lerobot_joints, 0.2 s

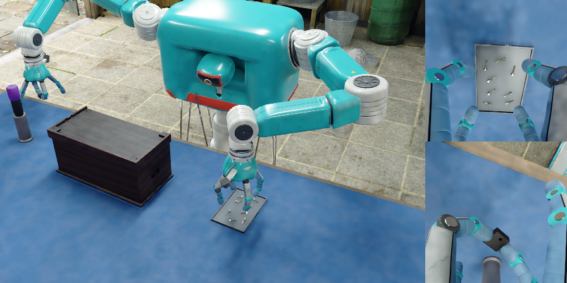R joints 64 118 -86 112 104 -61 -60, 294 -580 79, 1 0 -100, 43 90 0, 14, tips 0 -14 110, 76 0 122, 0 13 110, -76 0 122. L joints 82 59 -77 103 -89 82 16, 470 231 78, 0 1 -100, 70 -71 0, 75, tips 0 47 123, 41 0 123, 0 -41 123, -41 0 123. Torso joints 350. Base. Camera 1286 547 837, -75 -36 -56, -43 90 0
{"right_j1.pos": 63.7, "right_j2.pos": 118.0, "right_j3.pos": -86.3, "right_j4.pos": 111.7, "right_j5.pos": 104.3, "right_j6.pos": -61.0, "right_j7.pos": -59.8, "right_grip.pos": 11, "right_thumb_x.pos": 0.0, "right_thumb_y.pos": -13.9, "right_thumb_z.pos": 110.0, "right_index_x.pos": 75.6, "right_index_y.pos": 0.0, "right_index_z.pos": 121.9, "right_middle_x.pos": 0.0, "right_middle_y.pos": 13.5, "right_middle_z.pos": 110.1, "right_ring_x.pos": -75.7, "right_ring_y.pos": 0.0, "right_ring_z.pos": 122.1, "left_j1.pos": 81.8, "left_j2.pos": 59.1, "left_j3.pos": -77.0, "left_j4.pos": 103.4, "left_j5.pos": -89.5, "left_j6.pos": 82.2, "left_j7.pos": 16.0, "left_grip.pos": 60, "left_thumb_x.pos": 0.0, "left_thumb_y.pos": 47.4, "left_thumb_z.pos": 123.4, "left_index_x.pos": 41.0, "left_index_y.pos": 0.0, "left_index_z.pos": 123.0, "left_middle_x.pos": 0.0, "left_middle_y.pos": -41.5, "left_middle_z.pos": 123.3, "left_ring_x.pos": -41.5, "left_ring_y.pos": 0.0, "left_ring_z.pos": 123.3, "t1.pos": 350.0, "forward.pos": 0.0, "left.pos": 0.0, "turn_left.pos": 0.0}

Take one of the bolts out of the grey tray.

{"right_j1.pos": 67.0, "right_j2.pos": 120.7, "right_j3.pos": -80.9, "right_j4.pos": 112.8, "right_j5.pos": 107.2, "right_j6.pos": -69.5, "right_j7.pos": -63.4, "right_grip.pos": 0, "right_thumb_x.pos": 0.0, "right_thumb_y.pos": -6.7, "right_thumb_z.pos": 105.1, "right_index_x.pos": 75.7, "right_index_y.pos": 0.0, "right_index_z.pos": 121.9, "right_middle_x.pos": 0.0, "right_middle_y.pos": 2.3, "right_middle_z.pos": 101.9, "right_ring_x.pos": -75.6, "right_ring_y.pos": 0.0, "right_ring_z.pos": 122.1, "left_j1.pos": 81.1, "left_j2.pos": 59.3, "left_j3.pos": -77.2, "left_j4.pos": 102.9, "left_j5.pos": -89.8, "left_j6.pos": 81.7, "left_j7.pos": 12.8, "left_grip.pos": 46, "left_thumb_x.pos": 0.0, "left_thumb_y.pos": 39.3, "left_thumb_z.pos": 123.4, "left_index_x.pos": 29.1, "left_index_y.pos": 0.0, "left_index_z.pos": 123.0, "left_middle_x.pos": 0.0, "left_middle_y.pos": -29.5, "left_middle_z.pos": 123.3, "left_ring_x.pos": -29.5, "left_ring_y.pos": 0.0, "left_ring_z.pos": 123.3, "t1.pos": 350.0, "forward.pos": 0.1, "left.pos": 0.0, "turn_left.pos": 0.0}
